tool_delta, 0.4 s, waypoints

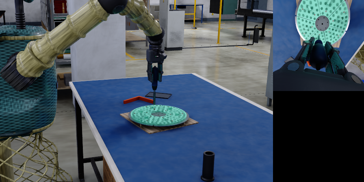R 96 442 1800, 0 100 1, -96 0 -28, 34. Base. Camera 646, 0 27 96, 100 0 0

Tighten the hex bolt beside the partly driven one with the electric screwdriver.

R499499508500500500490
